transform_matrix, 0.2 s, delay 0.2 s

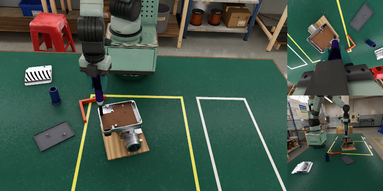R 442 -111 283, 0 0 -100, -18 -98 0, 35. Camera 1090 14 869, -72 4 -70, 1 100 5
matrix: 0.983 -0.181 -0.004 0.442 -0.181 -0.983 0.004 -0.111 -0.005 -0.003 -1.000 0.283; gripper: 0.035

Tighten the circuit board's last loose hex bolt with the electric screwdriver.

matrix: 0.983 -0.183 -0.006 0.452 -0.183 -0.983 0.005 -0.103 -0.007 -0.004 -1.000 0.307; gripper: 0.027
